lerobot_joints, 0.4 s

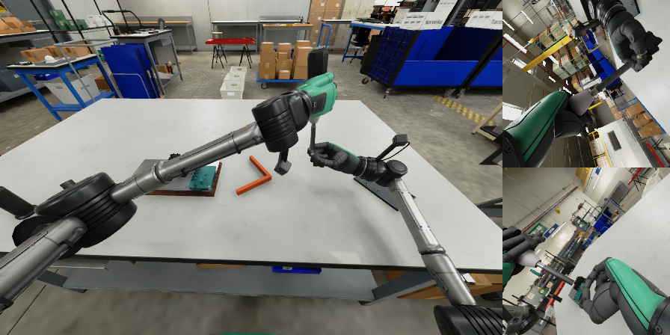R joints 36 27 -5 80 118 -72 13, 568 -151 129, -33 94 7, 94 33 0, 0, tips 18 40 106, 19 52 108, 7 45 63, -10 42 56, -22 42 51. L joints 81 15 -65 106 2 -55 -23, 622 -115 281, 99 9 -11, -9 99 -7, 0, tips 15 -62 116, 21 -47 118, 4 -29 113, -9 -36 73, -23 -36 70. Torso joints 151. Base. Head 2 29. Camera 200 2 433, 73 2 -69, 3 -100 -1
{"right_j1.pos": 36.4, "right_j2.pos": 27.1, "right_j3.pos": -4.9, "right_j4.pos": 79.7, "right_j5.pos": 117.8, "right_j6.pos": -72.3, "right_j7.pos": 12.5, "right_grip.pos": 0, "right_thumb_x.pos": 17.6, "right_thumb_y.pos": 39.6, "right_thumb_z.pos": 106.4, "right_index_x.pos": 19.1, "right_index_y.pos": 51.6, "right_index_z.pos": 108.1, "right_middle_x.pos": 6.8, "right_middle_y.pos": 45.3, "right_middle_z.pos": 62.7, "right_ring_x.pos": -10.1, "right_ring_y.pos": 42.4, "right_ring_z.pos": 56.0, "right_little_x.pos": -21.8, "right_little_y.pos": 41.6, "right_little_z.pos": 51.1, "left_j1.pos": 80.7, "left_j2.pos": 15.3, "left_j3.pos": -65.0, "left_j4.pos": 106.3, "left_j5.pos": 2.4, "left_j6.pos": -55.1, "left_j7.pos": -23.5, "left_grip.pos": 0, "left_thumb_x.pos": 15.2, "left_thumb_y.pos": -62.1, "left_thumb_z.pos": 116.3, "left_index_x.pos": 21.5, "left_index_y.pos": -47.0, "left_index_z.pos": 118.3, "left_middle_x.pos": 3.5, "left_middle_y.pos": -29.0, "left_middle_z.pos": 112.9, "left_ring_x.pos": -9.4, "left_ring_y.pos": -36.1, "left_ring_z.pos": 72.8, "left_little_x.pos": -22.7, "left_little_y.pos": -35.7, "left_little_z.pos": 70.2, "t1.pos": 150.7, "forward.pos": 0.0, "left.pos": 0.0, "turn_left.pos": 0.0, "pan.pos": 1.5, "tilt.pos": 28.9}

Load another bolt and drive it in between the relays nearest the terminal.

{"right_j1.pos": 36.4, "right_j2.pos": 27.1, "right_j3.pos": -4.9, "right_j4.pos": 79.8, "right_j5.pos": 117.8, "right_j6.pos": -72.3, "right_j7.pos": 12.5, "right_grip.pos": 0, "right_thumb_x.pos": 21.0, "right_thumb_y.pos": 53.7, "right_thumb_z.pos": 97.4, "right_index_x.pos": 22.2, "right_index_y.pos": 38.4, "right_index_z.pos": 98.5, "right_middle_x.pos": 6.8, "right_middle_y.pos": 44.6, "right_middle_z.pos": 62.9, "right_ring_x.pos": -10.5, "right_ring_y.pos": 42.3, "right_ring_z.pos": 56.0, "right_little_x.pos": -21.4, "right_little_y.pos": 41.6, "right_little_z.pos": 51.0, "left_j1.pos": 78.0, "left_j2.pos": 8.6, "left_j3.pos": -65.0, "left_j4.pos": 105.8, "left_j5.pos": -9.9, "left_j6.pos": -73.7, "left_j7.pos": -16.1, "left_grip.pos": 1, "left_thumb_x.pos": 26.1, "left_thumb_y.pos": -74.1, "left_thumb_z.pos": 108.5, "left_index_x.pos": 19.3, "left_index_y.pos": -35.5, "left_index_z.pos": 112.2, "left_middle_x.pos": 2.7, "left_middle_y.pos": -26.2, "left_middle_z.pos": 110.3, "left_ring_x.pos": -9.9, "left_ring_y.pos": -39.8, "left_ring_z.pos": 65.9, "left_little_x.pos": -21.2, "left_little_y.pos": -39.3, "left_little_z.pos": 59.4, "t1.pos": 150.8, "forward.pos": 0.0, "left.pos": -0.1, "turn_left.pos": 0.0, "pan.pos": 1.6, "tilt.pos": 28.9}
